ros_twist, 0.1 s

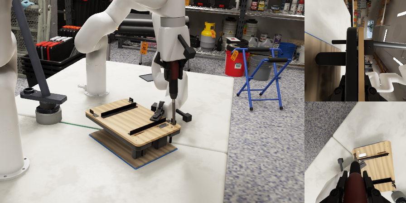R 501 -44 284, 10 -1 -100, -73 -68 -7, 34. L 448 -19 83, -14 -99 -2, -1 -2 100, 24. Camera 670 -1010 610, -22 89 -40, 96 26 5

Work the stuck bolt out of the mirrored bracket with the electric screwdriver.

right_twist: {linear: {x: 0.003, y: -0.008, z: 0.000}, angular: {x: -0.04, y: 0.05, z: 0.37}}
right_gripper: {position: 0.001}
left_twist: {linear: {x: 0.000, y: 0.000, z: 0.000}, angular: {x: 0.00, y: 0.00, z: 0.00}}
left_gripper: {position: 0.000}
